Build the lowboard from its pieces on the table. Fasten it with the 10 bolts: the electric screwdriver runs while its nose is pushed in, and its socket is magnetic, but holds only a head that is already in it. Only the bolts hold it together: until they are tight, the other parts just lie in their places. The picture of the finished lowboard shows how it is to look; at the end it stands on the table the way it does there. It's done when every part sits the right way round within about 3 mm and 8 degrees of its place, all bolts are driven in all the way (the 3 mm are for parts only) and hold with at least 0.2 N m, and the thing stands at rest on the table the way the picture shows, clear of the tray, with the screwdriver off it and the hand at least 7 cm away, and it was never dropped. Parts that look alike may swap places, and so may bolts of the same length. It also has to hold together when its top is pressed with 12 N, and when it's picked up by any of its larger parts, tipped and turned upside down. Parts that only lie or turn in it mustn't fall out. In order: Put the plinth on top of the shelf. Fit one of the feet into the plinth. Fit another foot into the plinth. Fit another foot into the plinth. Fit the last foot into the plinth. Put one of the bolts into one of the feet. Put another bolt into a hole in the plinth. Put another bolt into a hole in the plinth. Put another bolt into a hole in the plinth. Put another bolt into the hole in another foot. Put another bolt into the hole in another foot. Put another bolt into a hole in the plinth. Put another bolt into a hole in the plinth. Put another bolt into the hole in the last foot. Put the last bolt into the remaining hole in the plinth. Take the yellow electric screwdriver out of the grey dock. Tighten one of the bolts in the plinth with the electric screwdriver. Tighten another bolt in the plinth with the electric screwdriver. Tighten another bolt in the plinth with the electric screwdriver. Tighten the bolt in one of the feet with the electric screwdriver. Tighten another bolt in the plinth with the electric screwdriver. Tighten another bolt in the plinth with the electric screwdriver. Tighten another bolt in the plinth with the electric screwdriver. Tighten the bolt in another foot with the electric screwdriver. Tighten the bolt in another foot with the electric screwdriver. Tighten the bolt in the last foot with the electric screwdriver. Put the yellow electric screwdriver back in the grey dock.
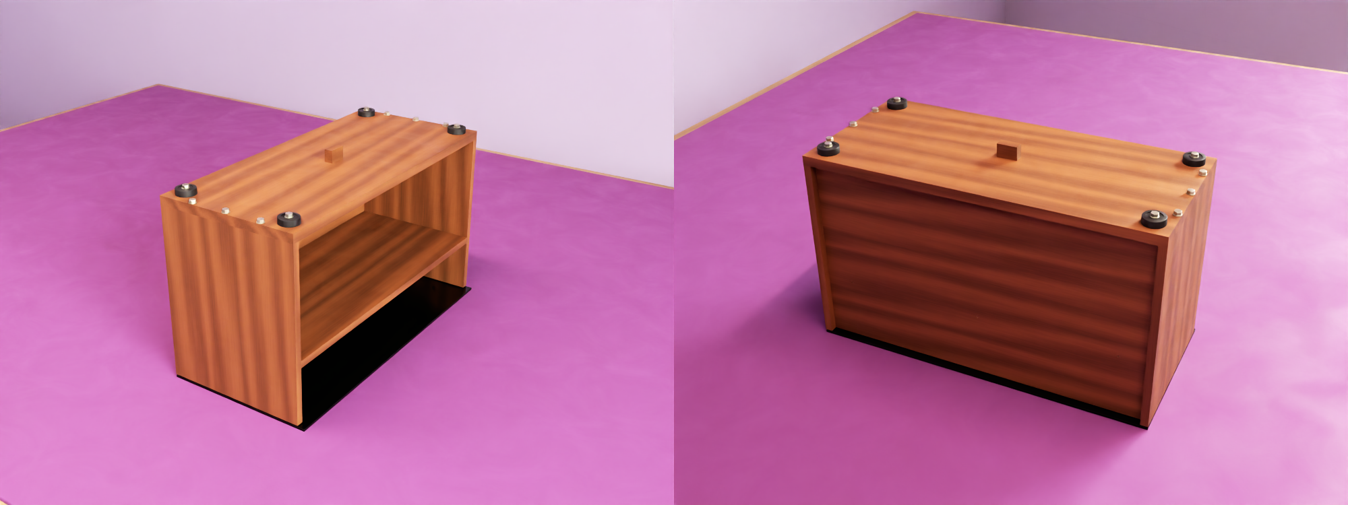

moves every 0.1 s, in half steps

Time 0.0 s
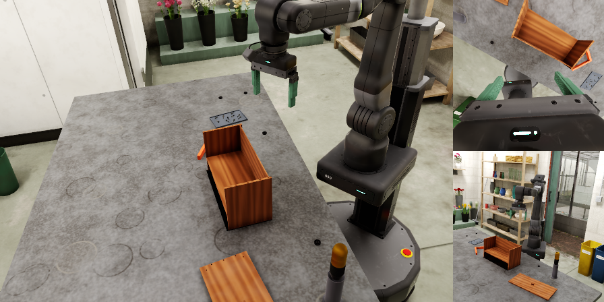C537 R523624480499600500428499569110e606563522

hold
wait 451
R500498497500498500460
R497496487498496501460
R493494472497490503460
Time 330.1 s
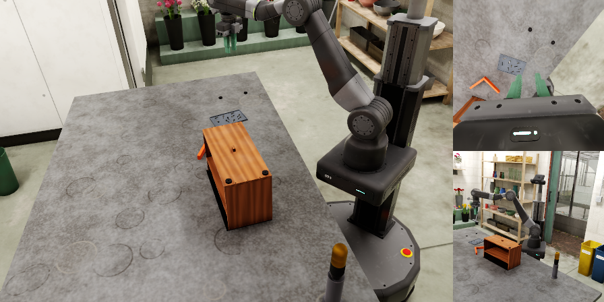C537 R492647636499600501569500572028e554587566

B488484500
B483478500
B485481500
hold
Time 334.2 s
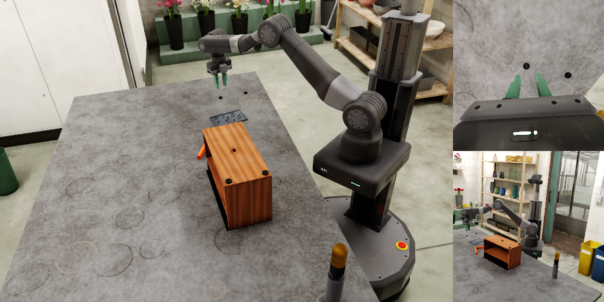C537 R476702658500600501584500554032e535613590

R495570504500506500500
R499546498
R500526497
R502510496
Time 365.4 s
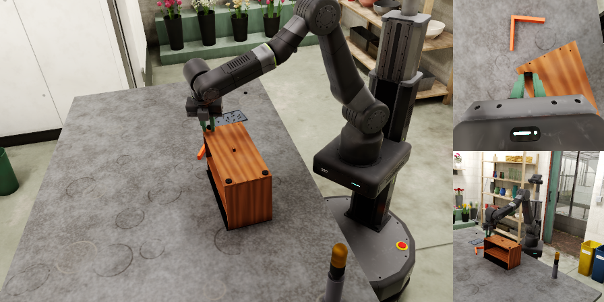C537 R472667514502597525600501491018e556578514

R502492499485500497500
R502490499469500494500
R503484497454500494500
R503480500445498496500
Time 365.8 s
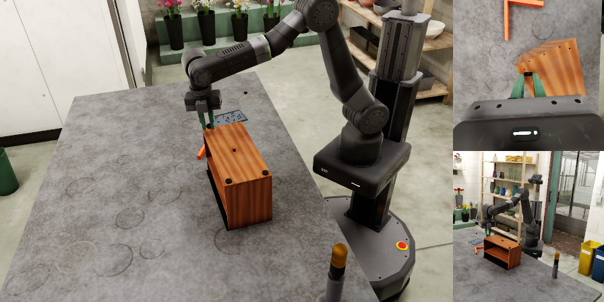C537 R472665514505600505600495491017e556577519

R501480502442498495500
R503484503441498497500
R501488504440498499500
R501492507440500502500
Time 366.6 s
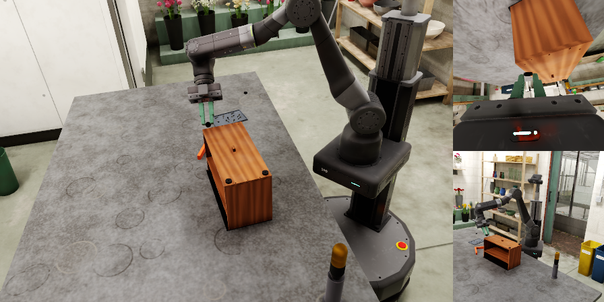C537 R471663516503565424600494499017e550579539

R498504501442508511500
R497506500446512510500
R498508501452514511500
R498510501465510508500
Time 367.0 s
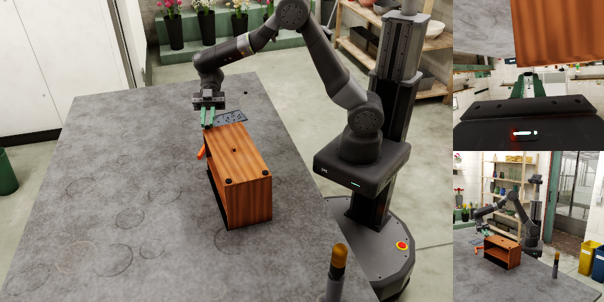C537 R471664516492533406600500491017e545584548

R500510503480506504500
R501506502491502502500
R503502500
hold
hold
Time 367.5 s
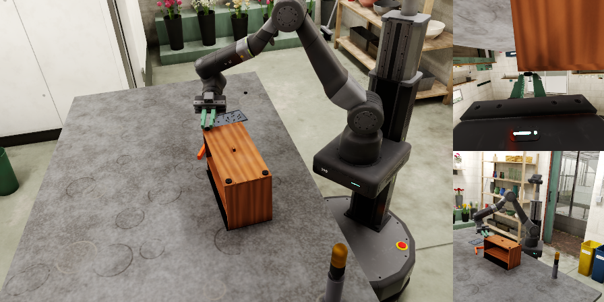C537 R470666516490527404599500490017e542586550

hold
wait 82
R502500499
R502502499
R502504499
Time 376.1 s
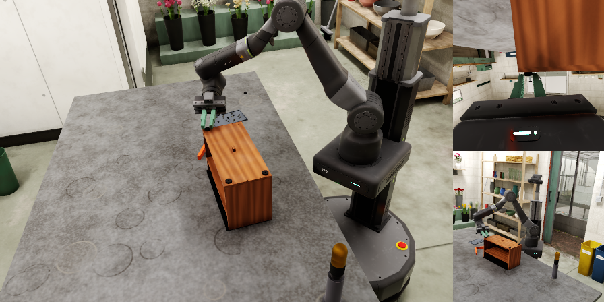C537 R470666516490527404599500490017e542586550

R503504497
R503502497500500500514
R502500499500500500511
hold
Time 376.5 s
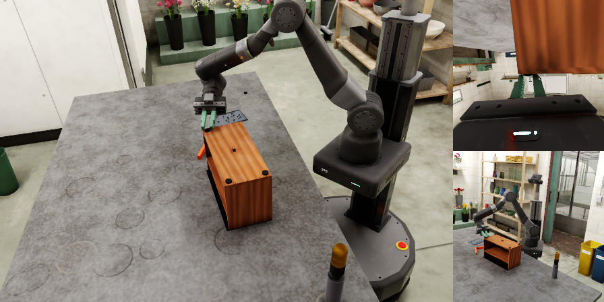C537 R470667516490527404599500490021e541586550

hold
hold
hold
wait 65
R503498500
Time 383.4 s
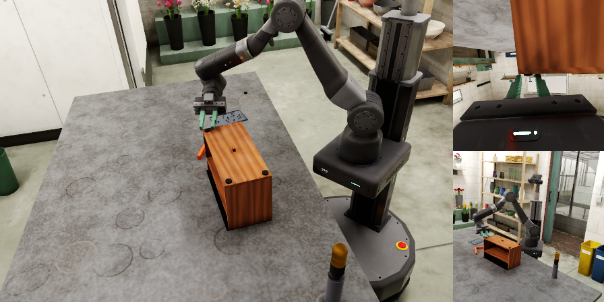C537 R470667516490527404599500490028e541586550

R503490503
R501478507
R502472509
R503474510501500502504
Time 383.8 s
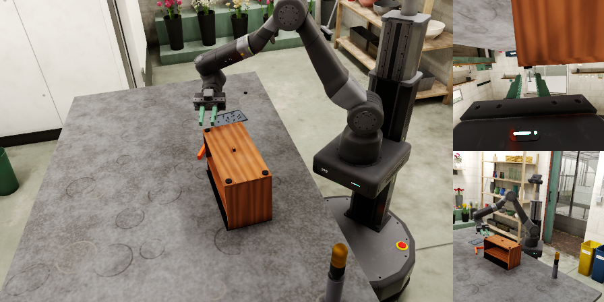C537 R470663518490527404599500490028e543585550

R505482516504502502500
R507490525507504502500
R511496545511506504500
R516498567518508506500
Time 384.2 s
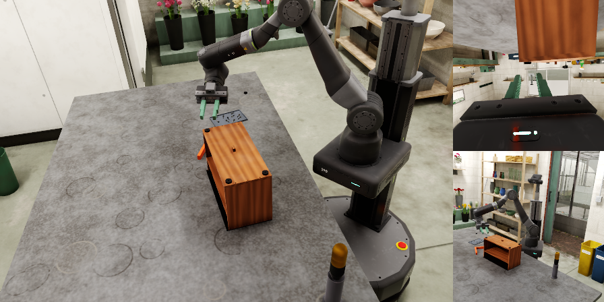C537 R471661523487531406599503487032e547583552

R520496585525512505500
R524494594528514506500
R526500602529514504500
R524504609530512502500
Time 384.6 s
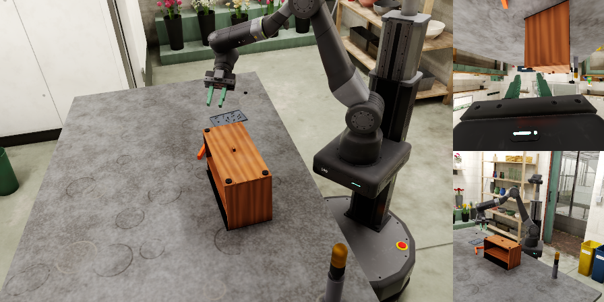C537 R476661543477548415597510479032e556578555

R523508610528512500500
R524510609528512500500
R527514609530512499500
R527518609532512498500
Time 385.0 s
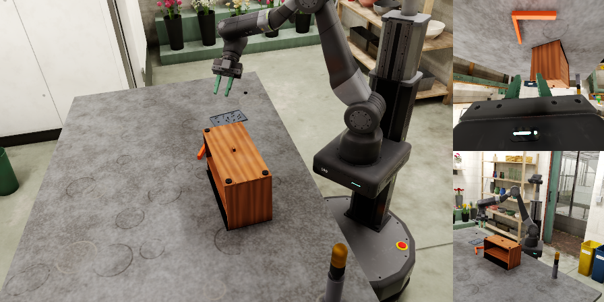C537 R482663570470566431595515473032e562576559

R526520608530510496500
R525522606527510496500
R523524605526508494500
R525526604528508493500
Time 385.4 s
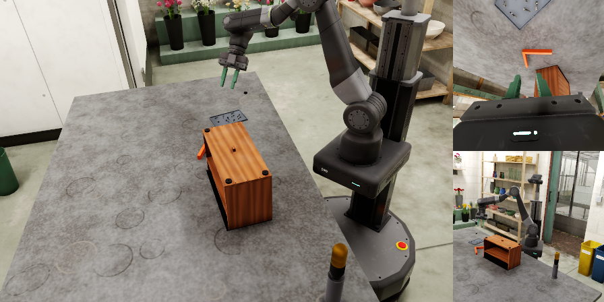C537 R487668593468579448594518470032e564577564

R526528602528508493500
R528528604526506491500
R528532604527504489500
R528536604527504489500
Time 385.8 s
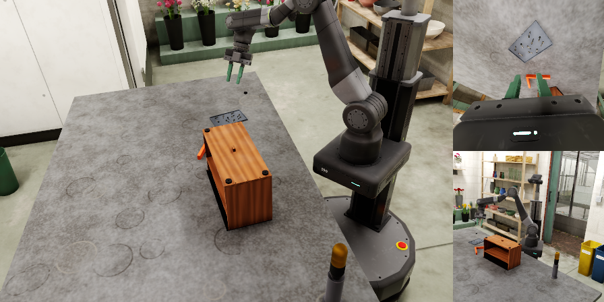C537 R492673613471588463593518469032e563579570

R526540602524504488500
R526544602524502488500
R525548601523502487500
R525552598521500485500
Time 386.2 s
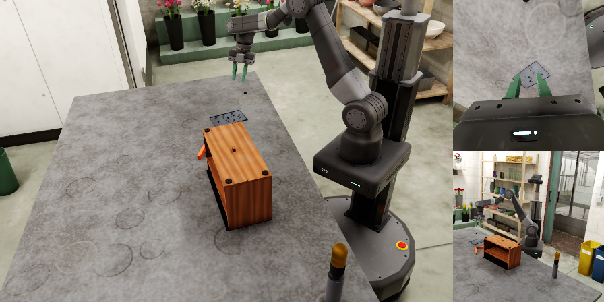C537 R498683638480596481594514470032e559585579

R524558596521498485500
R523566595521498485500
R523570589520496484500
R526574579519494482500
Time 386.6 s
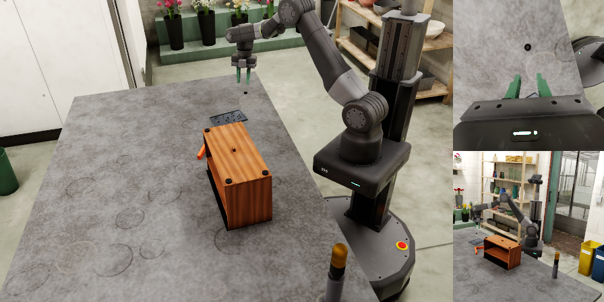C537 R504697658492599494596507474032e553595589

R522572565516494485500
R516568549513496487500
R507552528
R502536509
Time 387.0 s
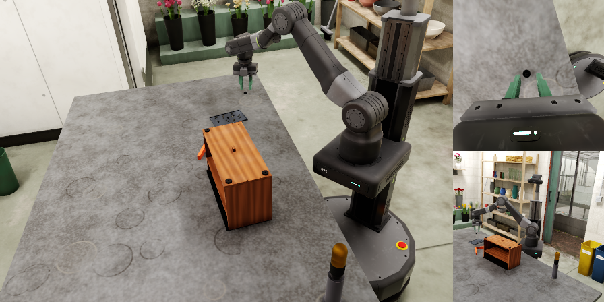C537 R506710667499600501597501477032e549605597

R502516499502500499500
hold
R499500496
hold
hold
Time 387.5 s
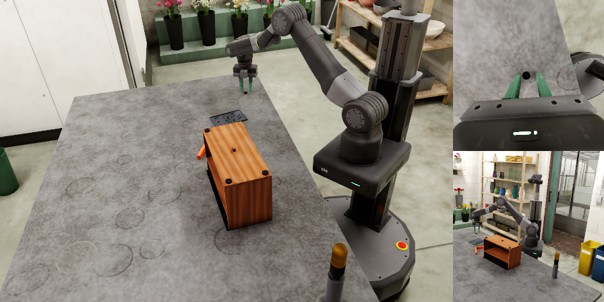C537 R507711667500600501597501477032e548606597

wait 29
R499500498
R495504497
R493508495
R495510497
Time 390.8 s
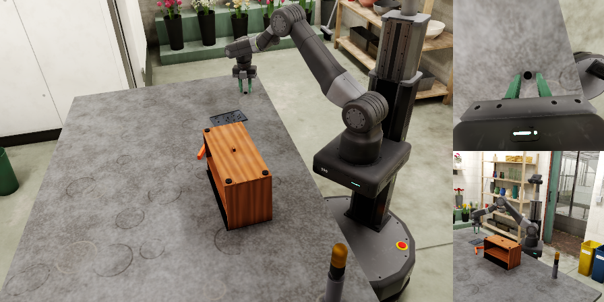C537 R505713666500600501597501477032e547607597

R497510497
R499508498
R499506498
hold
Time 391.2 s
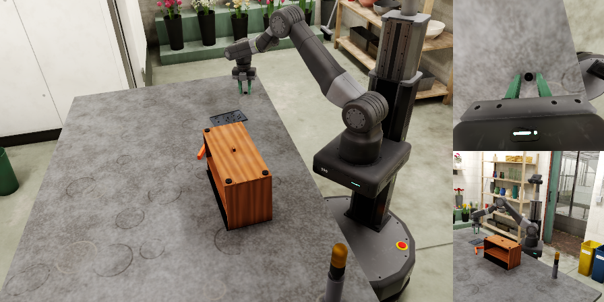C537 R505715667500600501597501477032e546608598

hold
R502498499500500500468
hold
hold
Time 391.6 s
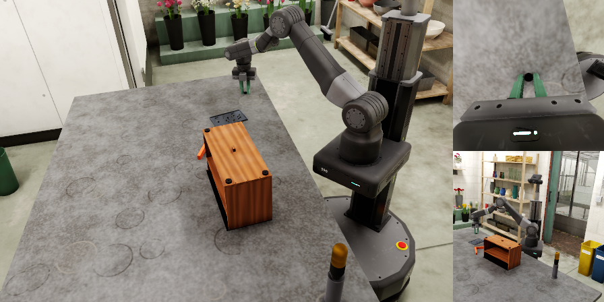C537 R505715667500600501597501477018e546608598

R500498497
hold
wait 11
R502494499
R502486499
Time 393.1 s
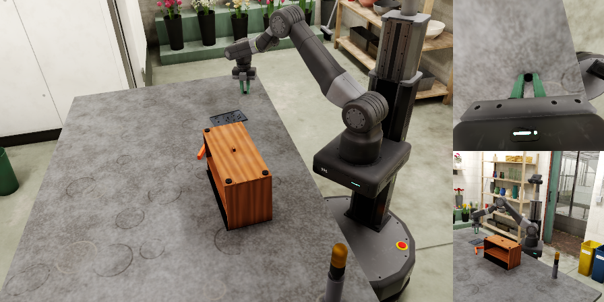C537 R505714667500600501597501477018e546608598

R502482499
R500480497
R498480491500500503500
R496476485498500504500
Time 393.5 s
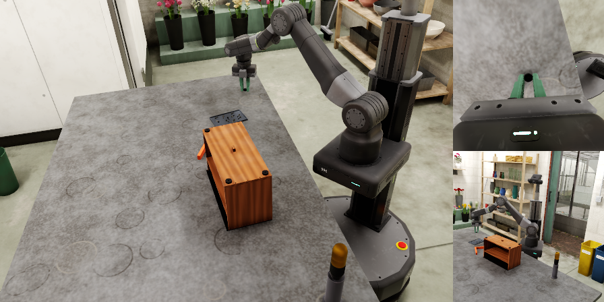C537 R505710666498600501597502477018e548606596

R493462472493502508500
R490444456489504512500
R489430439486506514500
R489424429481506515500
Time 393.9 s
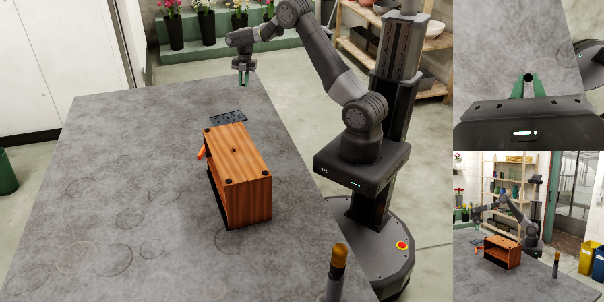C537 R503698656490599493596508473018e552598591

R487426420478504518500
R486432413475502517500
R487436408475500517500
R486440403477498516500
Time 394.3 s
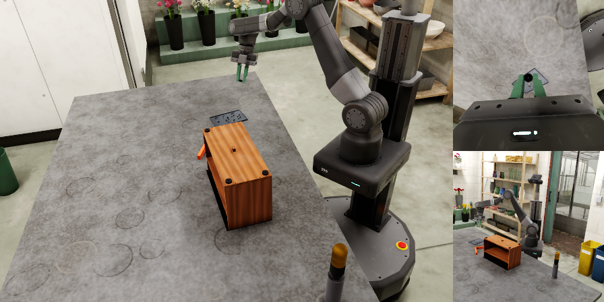C537 R501686640479595479594515470018e559588583

R486444400474498516500
R486448400473496514500
R489452401473494514500
R491454397472494513500
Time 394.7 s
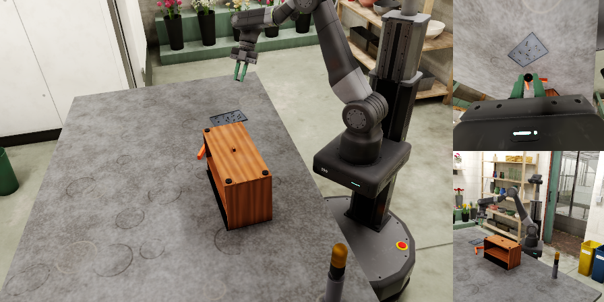C537 R498674617469586460593520469018e564580574

R490454392470494511500
R486456390470492511500
R486462388469490512500
R486468385468490511500
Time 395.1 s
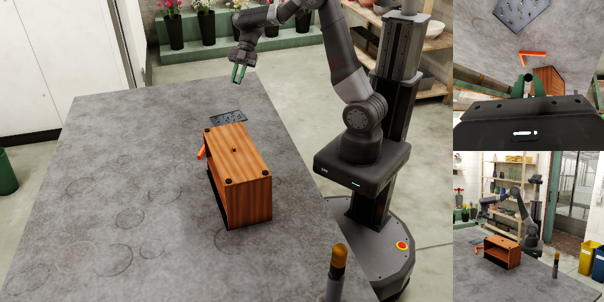C537 R495665594465572440593521470018e568576567

R489470385468490508500
R491472384467488506500
R492478383465486508500
R492486385465486505500
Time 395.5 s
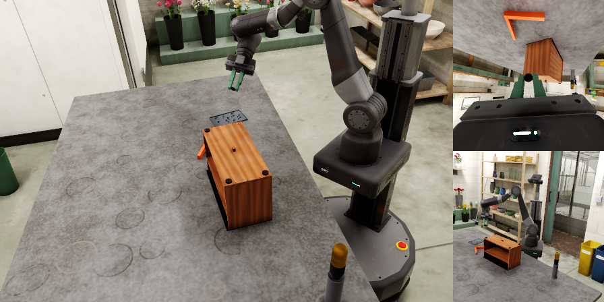C537 R493661572467557424594519473018e568574562

R492490388464486503500
R493494390463484502500
R494496391463484499500
R495494393463484496500
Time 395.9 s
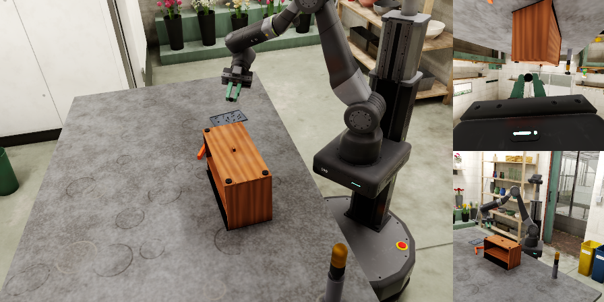C537 R491659546477532408597513480018e562576560

R495496409468486495500
R494500430473490496500
R495504443479492496500
R497506443481492495500
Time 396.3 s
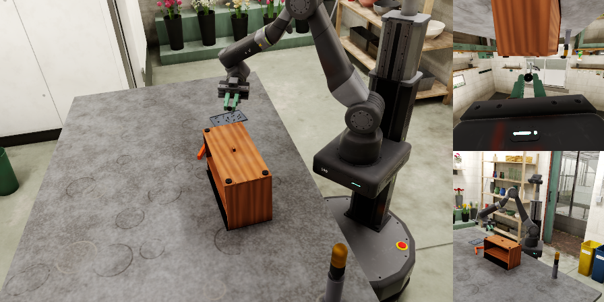C537 R490659531485515402599507486018e555579558

R498512437479492494500
R497518436477492493500
R499524452482492494500
R501526476490496498500
